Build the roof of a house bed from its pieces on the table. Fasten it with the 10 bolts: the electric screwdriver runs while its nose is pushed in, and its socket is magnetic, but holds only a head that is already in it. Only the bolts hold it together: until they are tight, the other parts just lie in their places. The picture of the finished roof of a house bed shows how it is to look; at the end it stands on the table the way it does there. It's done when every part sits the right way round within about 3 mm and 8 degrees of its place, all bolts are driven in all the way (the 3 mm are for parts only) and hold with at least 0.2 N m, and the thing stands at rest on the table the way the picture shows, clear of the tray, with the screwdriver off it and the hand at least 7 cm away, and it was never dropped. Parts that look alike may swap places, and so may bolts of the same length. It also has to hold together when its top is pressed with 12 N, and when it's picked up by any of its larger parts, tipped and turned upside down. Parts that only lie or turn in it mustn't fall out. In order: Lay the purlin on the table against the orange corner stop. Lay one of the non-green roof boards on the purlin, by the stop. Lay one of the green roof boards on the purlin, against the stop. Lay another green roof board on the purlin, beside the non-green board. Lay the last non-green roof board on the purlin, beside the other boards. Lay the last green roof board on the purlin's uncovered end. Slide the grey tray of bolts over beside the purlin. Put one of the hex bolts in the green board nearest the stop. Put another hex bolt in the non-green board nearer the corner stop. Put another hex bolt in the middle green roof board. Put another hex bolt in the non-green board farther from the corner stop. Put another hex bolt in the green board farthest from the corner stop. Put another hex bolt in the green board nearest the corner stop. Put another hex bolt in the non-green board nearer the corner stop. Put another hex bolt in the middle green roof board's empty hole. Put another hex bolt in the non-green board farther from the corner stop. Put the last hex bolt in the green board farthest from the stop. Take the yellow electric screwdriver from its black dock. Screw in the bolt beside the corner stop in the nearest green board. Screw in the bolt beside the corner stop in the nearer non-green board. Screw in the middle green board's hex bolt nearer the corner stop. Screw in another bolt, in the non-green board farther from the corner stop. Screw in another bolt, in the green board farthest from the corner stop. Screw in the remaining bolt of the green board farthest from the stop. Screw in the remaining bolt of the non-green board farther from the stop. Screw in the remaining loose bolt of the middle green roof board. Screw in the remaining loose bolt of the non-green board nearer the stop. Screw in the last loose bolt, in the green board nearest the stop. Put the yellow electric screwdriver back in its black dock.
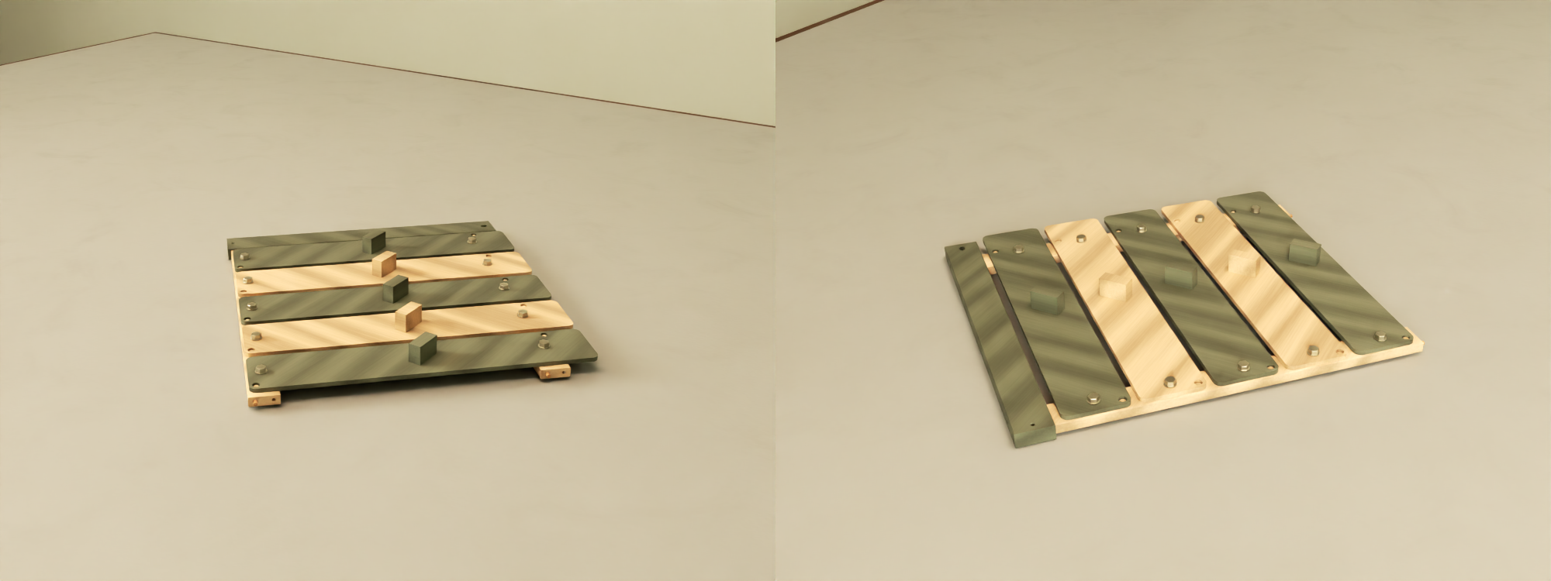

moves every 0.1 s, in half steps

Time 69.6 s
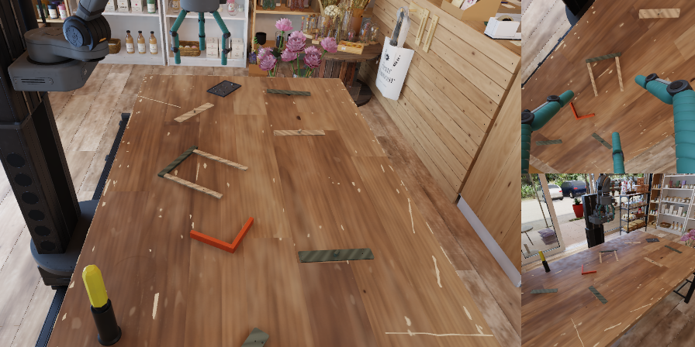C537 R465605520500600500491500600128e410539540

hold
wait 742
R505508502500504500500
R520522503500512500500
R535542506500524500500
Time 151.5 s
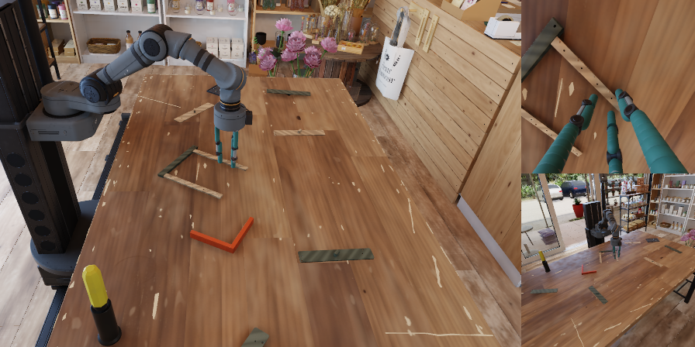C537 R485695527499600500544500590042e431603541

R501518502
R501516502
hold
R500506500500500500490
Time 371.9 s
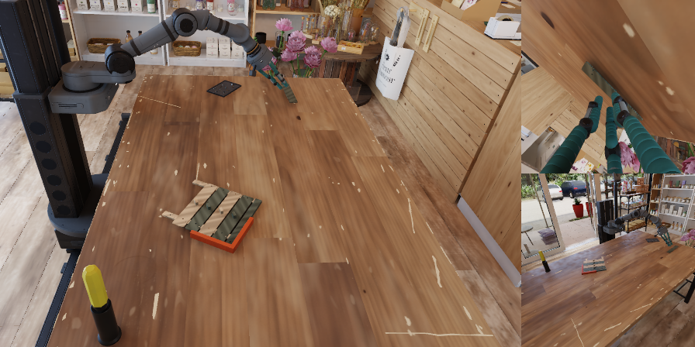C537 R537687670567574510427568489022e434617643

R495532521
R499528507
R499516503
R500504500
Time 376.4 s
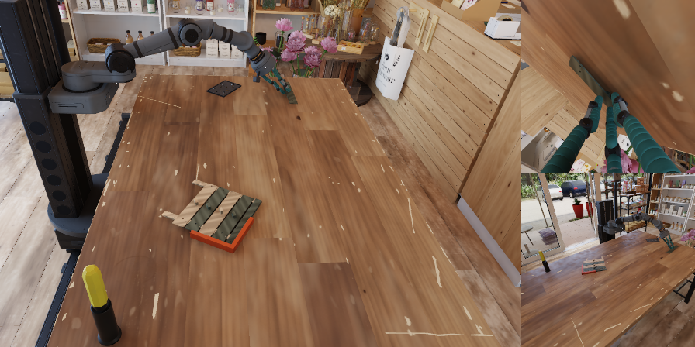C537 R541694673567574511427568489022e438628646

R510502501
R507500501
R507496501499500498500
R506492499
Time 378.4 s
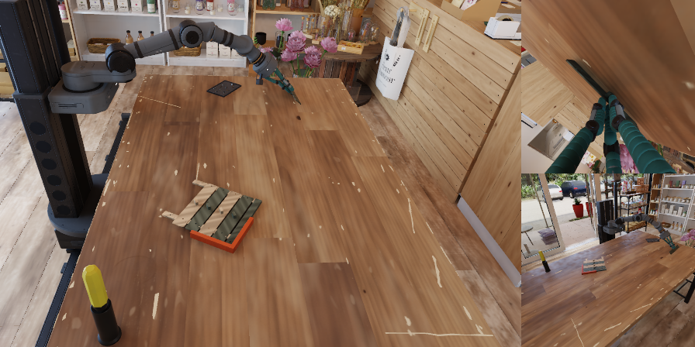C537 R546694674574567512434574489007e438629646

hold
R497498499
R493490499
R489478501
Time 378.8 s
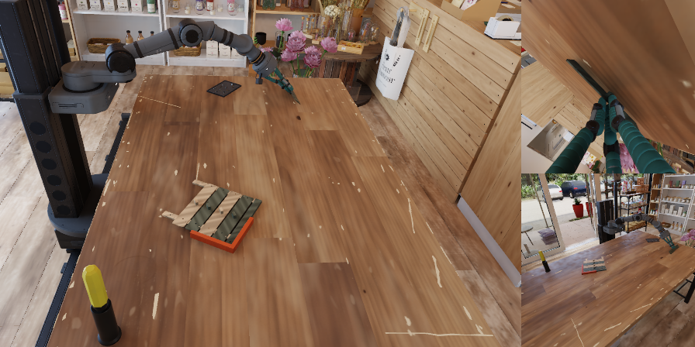C537 R545692673573567512434574490007e438628646

R487468501
R488468500
R492476498
R495486498
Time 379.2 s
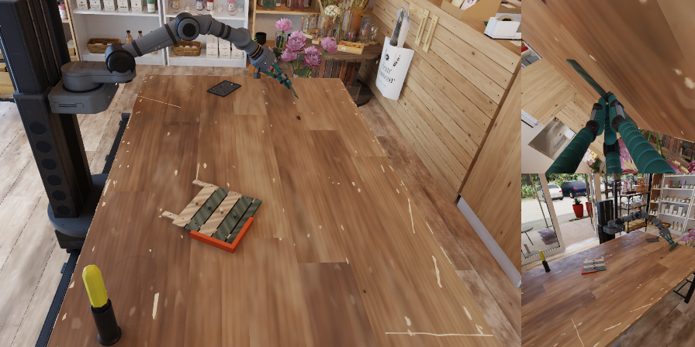C537 R543686673573567512434574489007e436622645

hold
hold
hold
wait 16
R500490500
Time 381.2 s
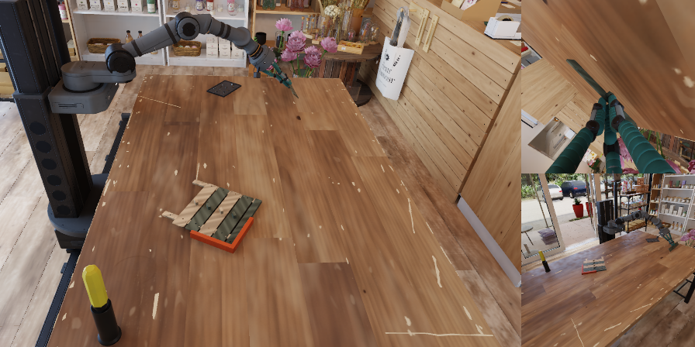C537 R543686673573567512434574489007e435622645

R500474500
R491458496501500502500
R478448489502502508500
R456454478505504518500
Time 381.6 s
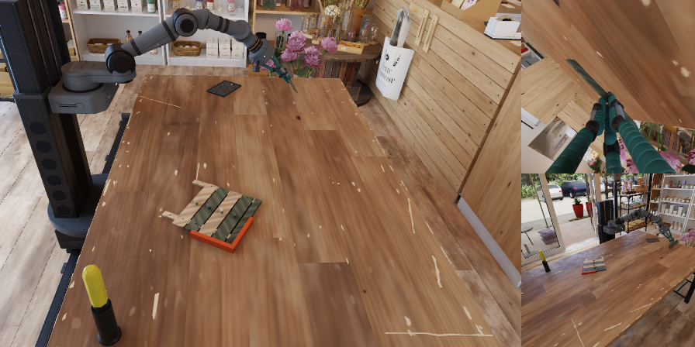C537 R541678672572569512432573491007e433617644

R433468466508504527500
R419486456511506533500
R411496455511508537500
R407502455510508538500
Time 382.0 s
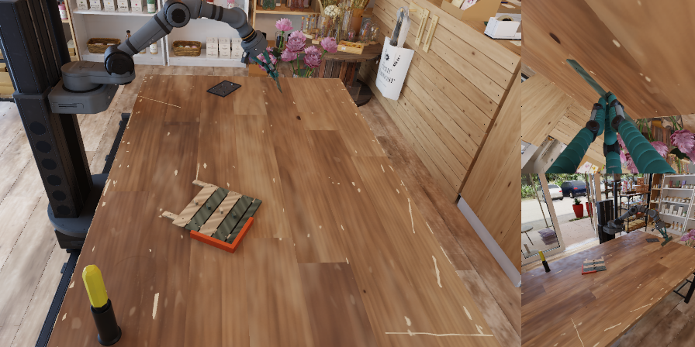C537 R524673663555582514417556499007e428606635

R406506453510508538500
R404506450510508538500
R404504450508508539500
R402504451507510542500
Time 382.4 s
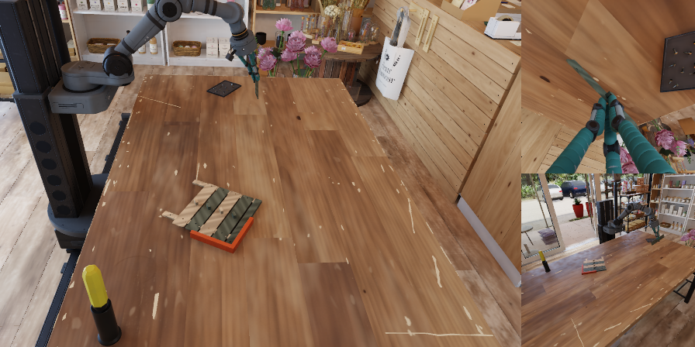C537 R504674653532593517405532508007e423599627

R405506452506510540500
R409508450506510540500
R407504451504510541500
R407502451503510539500
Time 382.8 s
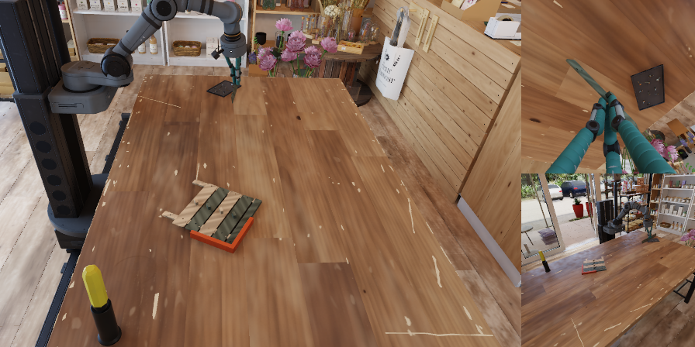C537 R483674642506598520401503516007e421597619

R407502451503510539500
R406502449502510540500
R409502454500510541500
R408502457500510541500
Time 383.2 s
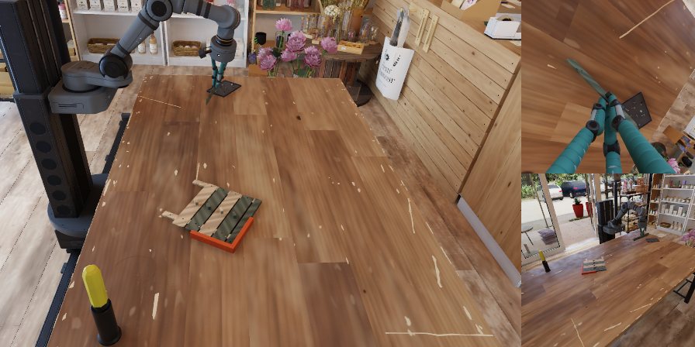C537 R463674632481596523406476524007e419595612

R407500455500508541500
R405500452498508542500
R407502455497508540500
R414504456498508538500
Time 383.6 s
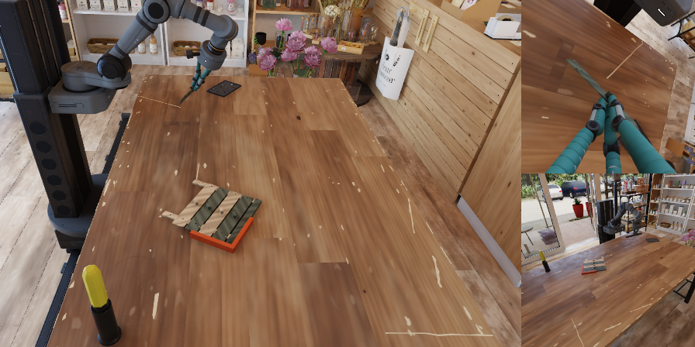C537 R443674622456586525419450530007e419595606

R424502457498506533500
R443506467497504527500
R466512480496502518500
R484512491499502510500
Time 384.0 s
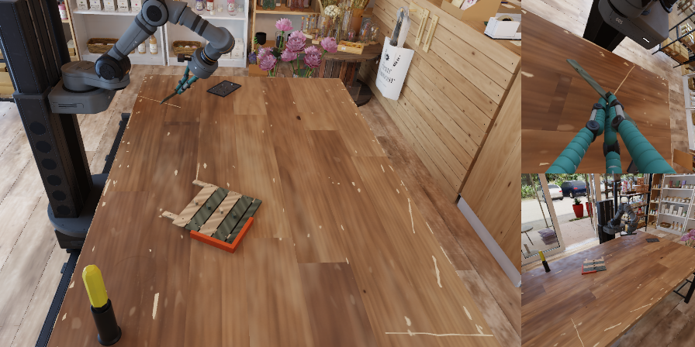C537 R431675615442577525430437534007e419597601

hold
hold
R500500500498498501500
hold
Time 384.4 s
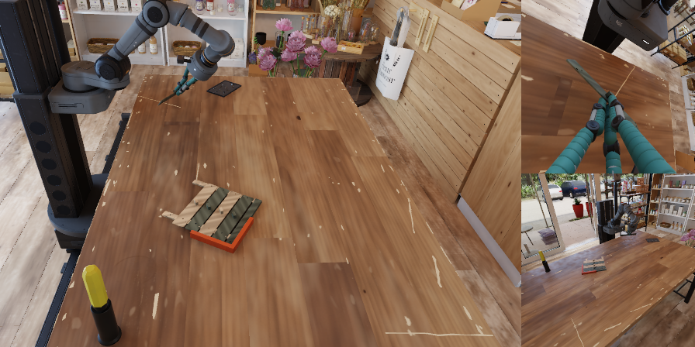C537 R430676615440576525432435534007e420597601

hold
hold
B500497500
B500490500
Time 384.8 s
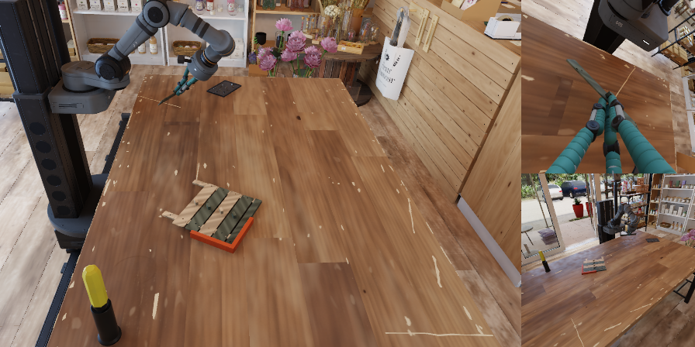C537 R430676614440576525432435534007e420597601

B500481500
B501471500
B501463500
B501455499
